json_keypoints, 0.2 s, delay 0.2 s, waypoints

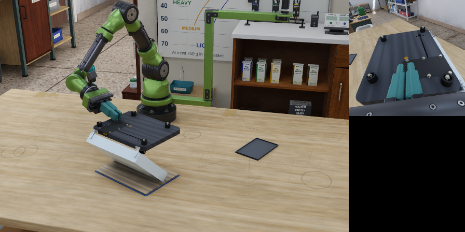R 430 -6 190, 42 84 -34, 90 -43 4, 6. Camera 1824 575 840, -88 -24 -40, -26 97 -1
{"arm": {"points": [380.5, -107.6, 230.6, 418.7, -0.6, 189.7, 442.2, -11.8, 190.8]}}

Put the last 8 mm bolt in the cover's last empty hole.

{"arm": {"points": [380.1, -107.4, 226.4, 421.4, -1.9, 185.8, 439.5, -10.5, 186.7]}}
